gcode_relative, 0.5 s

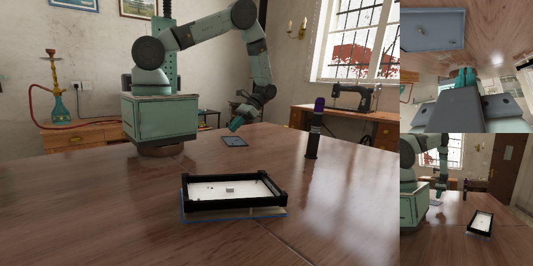R 123 287 86, -16 -67 -72, 97 -24 0, 6. Camera 793 -322 307, -81 53 -27, 54 84 2

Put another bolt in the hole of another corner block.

G91 G1 X66.4 Y-84.5 Z15.2 A12.7 B-3.0 C-21.5 S11.5
